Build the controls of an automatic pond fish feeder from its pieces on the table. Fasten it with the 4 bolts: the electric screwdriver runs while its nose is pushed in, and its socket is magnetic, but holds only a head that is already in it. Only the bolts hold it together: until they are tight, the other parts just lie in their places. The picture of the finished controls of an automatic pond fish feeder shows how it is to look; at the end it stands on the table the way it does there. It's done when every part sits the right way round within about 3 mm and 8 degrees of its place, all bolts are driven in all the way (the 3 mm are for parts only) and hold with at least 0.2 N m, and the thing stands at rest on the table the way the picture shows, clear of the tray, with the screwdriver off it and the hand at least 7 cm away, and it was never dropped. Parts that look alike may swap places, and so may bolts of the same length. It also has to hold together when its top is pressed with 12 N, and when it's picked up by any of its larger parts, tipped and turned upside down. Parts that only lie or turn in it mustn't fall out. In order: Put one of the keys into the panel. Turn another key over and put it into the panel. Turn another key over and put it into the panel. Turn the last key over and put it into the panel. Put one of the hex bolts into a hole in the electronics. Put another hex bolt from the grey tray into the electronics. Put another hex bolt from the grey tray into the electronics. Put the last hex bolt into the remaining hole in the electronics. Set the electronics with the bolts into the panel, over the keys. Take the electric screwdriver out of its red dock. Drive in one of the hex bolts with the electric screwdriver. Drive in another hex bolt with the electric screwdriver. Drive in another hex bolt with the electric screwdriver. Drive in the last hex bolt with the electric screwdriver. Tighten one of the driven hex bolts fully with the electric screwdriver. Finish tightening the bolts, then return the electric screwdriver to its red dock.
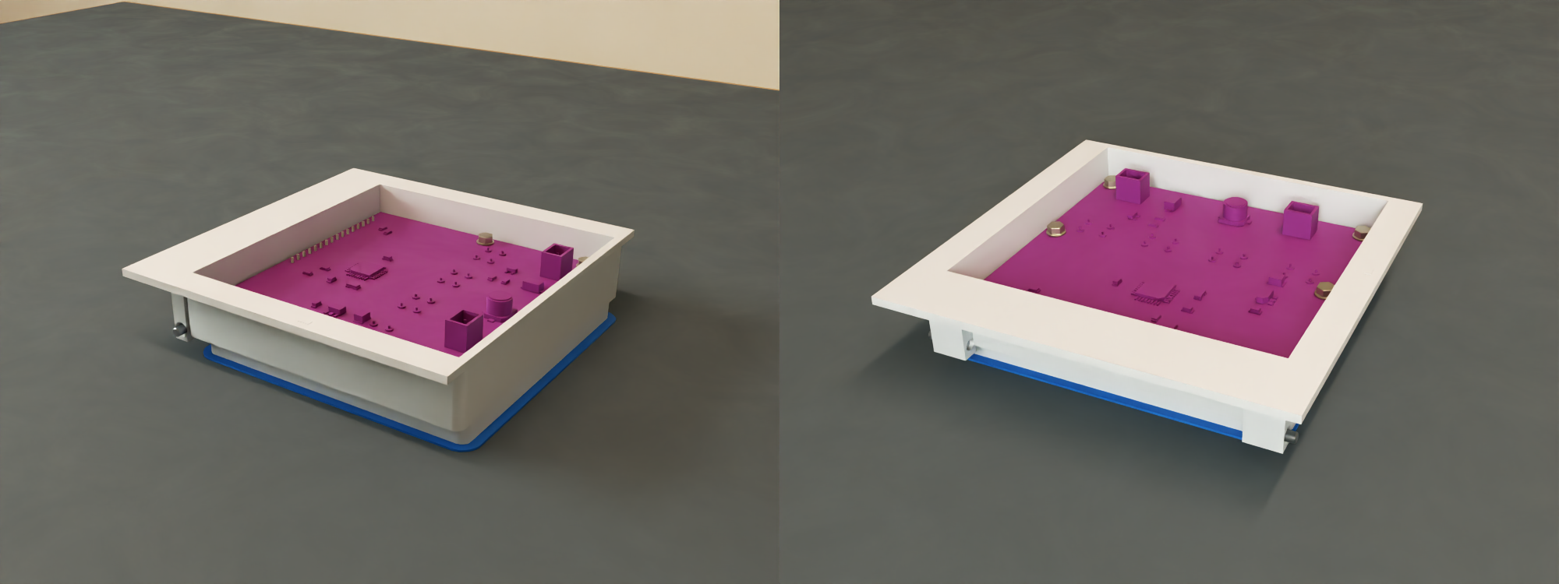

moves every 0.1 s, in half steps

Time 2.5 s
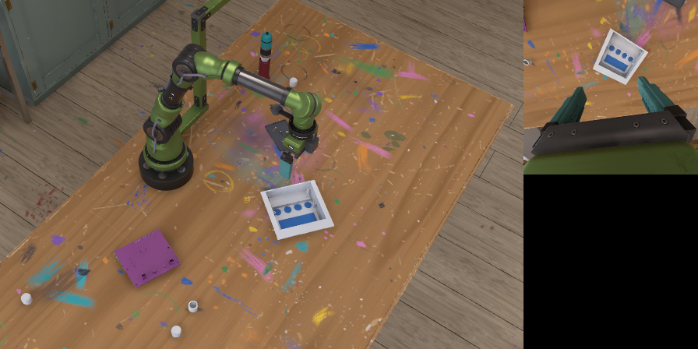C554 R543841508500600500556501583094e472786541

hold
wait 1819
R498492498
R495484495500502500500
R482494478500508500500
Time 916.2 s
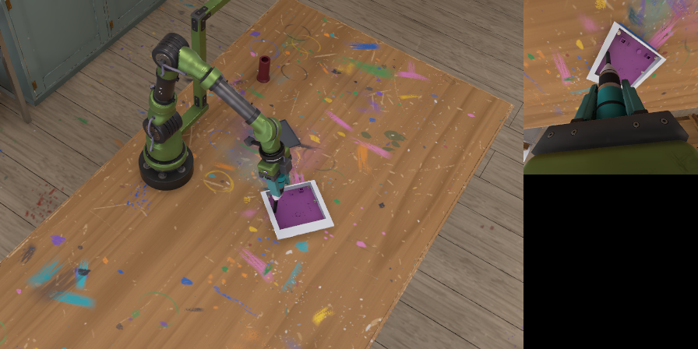C554 R535874510523597487553499585041e460782546

hold
hold
hold
hold
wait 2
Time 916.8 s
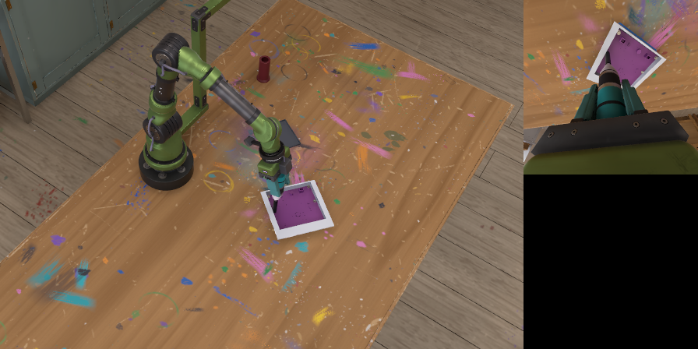C554 R535874510523597487553499585041e460782546

hold
hold
hold
hold
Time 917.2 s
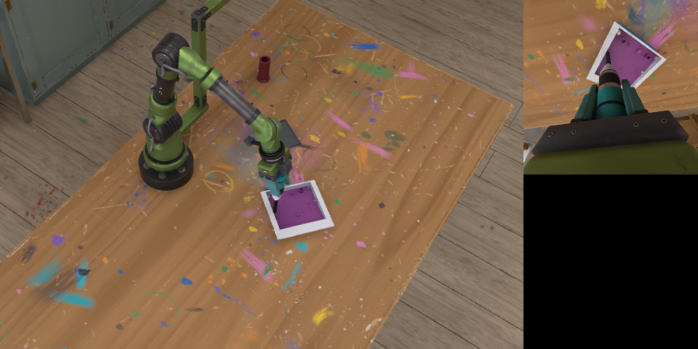C554 R535874510523597487553499585041e460782546

hold
hold
hold
hold
hold
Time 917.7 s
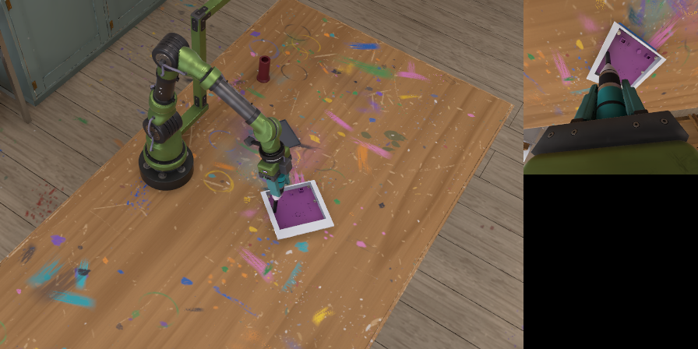C554 R535874510523597487553499585041e460782546

hold
hold
hold
hold
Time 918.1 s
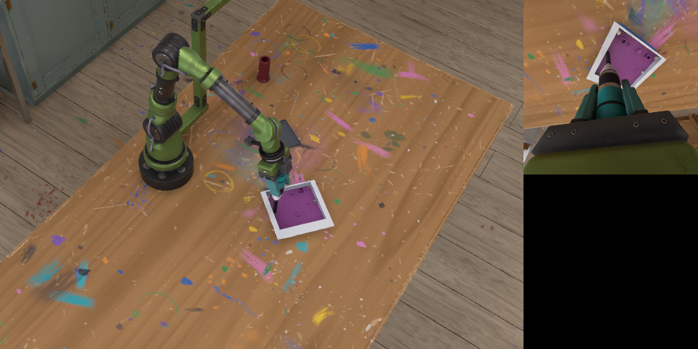C554 R535874510523597487553499585041e460782546

hold
hold
hold
hold
hold
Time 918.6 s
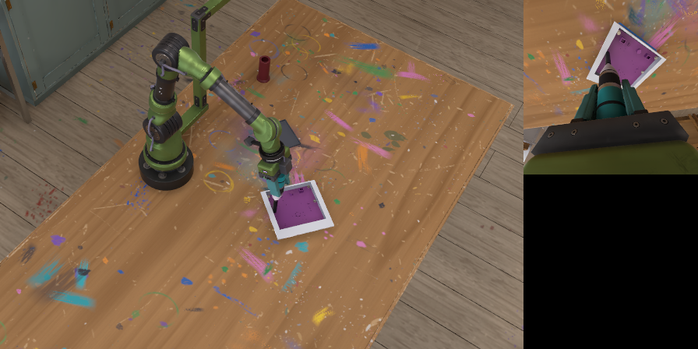C554 R535874510523597487553499585041e460782546

hold
hold
hold
hold
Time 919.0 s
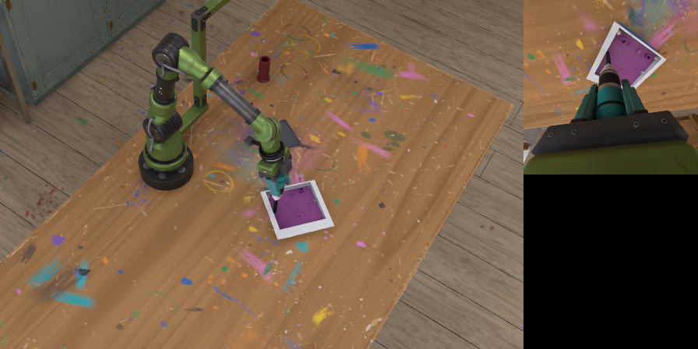C554 R535874510523597487553499585041e460782546

hold
hold
hold
hold
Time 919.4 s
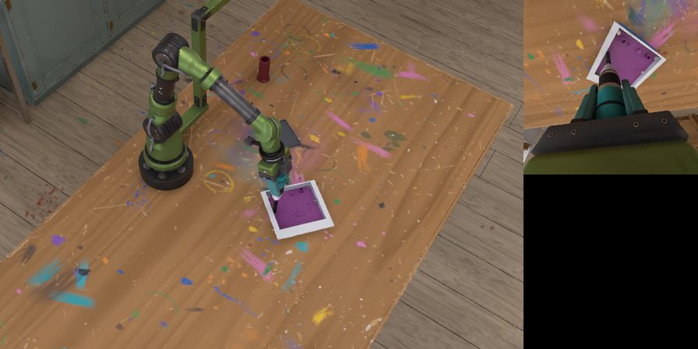C554 R535874510523597487553499585041e460782546

hold
hold
hold
hold
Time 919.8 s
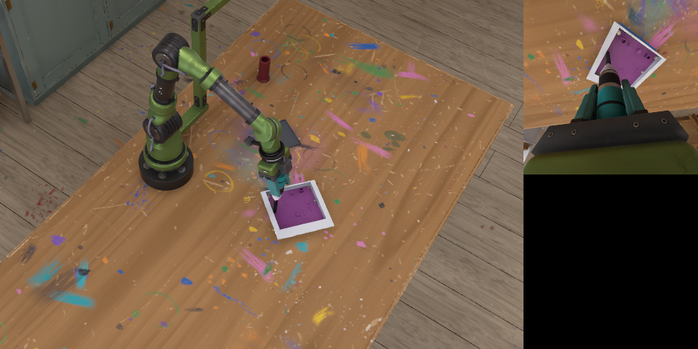C554 R535874510523597487553499585041e460782546

hold
hold
hold
hold
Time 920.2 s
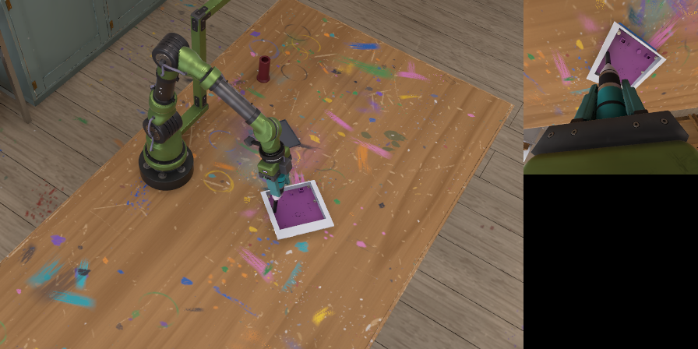C554 R535874510523597487553499585041e460782546

hold
hold
hold
hold
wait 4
